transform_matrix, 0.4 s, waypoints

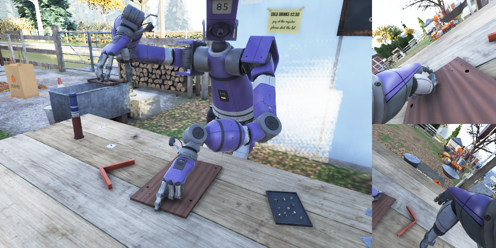R 588 -137 342, 0 0 -100, 100 0 0, 96, tips 15 -12 123, 21 106 124, 4 106 125, -13 107 122. L 671 155 -6, 19 3 -98, -97 -17 -19, 0, tips 33 -78 94, 29 -111 121, 5 -40 64, -10 -38 59. Base. Camera 1186 572 498, -77 -54 -35, -57 82 0
right matrix: -0.001 1.000 0.002 0.588 1.000 0.001 0.002 -0.137 0.002 0.002 -1.000 0.342; gripper: 0.096; thumb: 0.015 -0.012 0.123; index: 0.021 0.106 0.124; middle: 0.004 0.106 0.125; ring: -0.013 0.107 0.122
left matrix: 0.168 -0.967 0.189 0.671 -0.986 -0.166 0.028 0.155 0.005 -0.191 -0.982 -0.006; gripper: 0.000; thumb: 0.033 -0.078 0.094; index: 0.029 -0.111 0.121; middle: 0.005 -0.040 0.064; ring: -0.010 -0.038 0.059
base: 0.000 0.000 0.000

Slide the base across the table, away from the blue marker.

left matrix: 0.170 -0.971 0.168 0.660 -0.985 -0.167 0.031 0.154 -0.002 -0.170 -0.985 -0.011; index: 0.029 -0.107 0.123; middle: 0.006 -0.041 0.064
